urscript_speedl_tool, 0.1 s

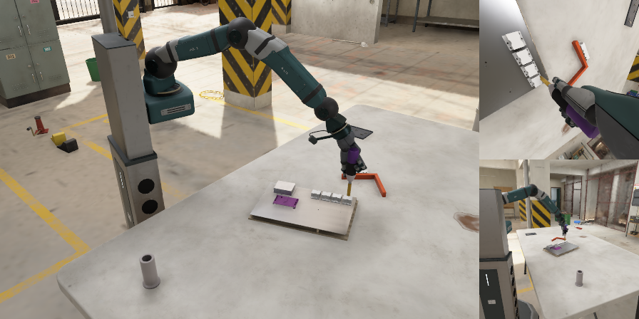R 361 667 1101, 32 53 -78, 49 61 62, 0, tips 71 93 78, 22 50 86, 5 42 73. Base. Camera 815, -2 48 88, 100 4 0

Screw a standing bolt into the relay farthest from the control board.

speedl(in_tool([-0.005, -0.006, -0.005, 0.00, 0.00, 0.00]), a=5)
rq_move(255)
set_thumb([0.000, 0.000, 0.000])
set_index([0.000, 0.000, 0.000])
set_middle([0.000, 0.000, 0.000])
set_base([0.000, 0.000, 0.00])
